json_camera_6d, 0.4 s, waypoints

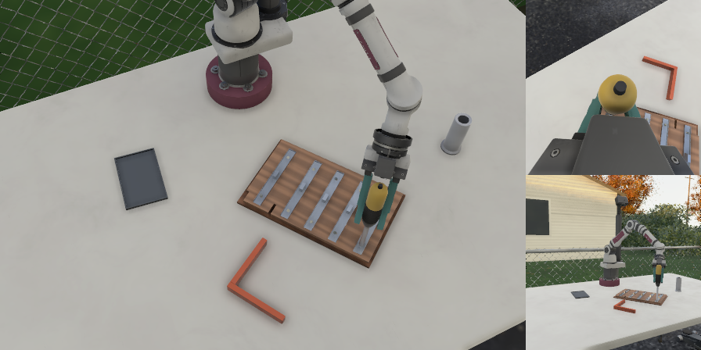R 204 85 1058, -19 93 32, -95 -25 17, 33. Camera 1071, 0 -56 -83
{"arm": {"position": [0.204, 0.085, 1.058], "rotation": [-0.237, 0.272, -0.932, -0.953, -0.251, 0.170], "gripper": 0.033}}

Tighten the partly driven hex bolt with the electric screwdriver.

{"arm": {"position": [0.205, 0.077, 1.047], "rotation": [-0.241, 0.271, -0.932, -0.952, -0.254, 0.172], "gripper": 0.000}}
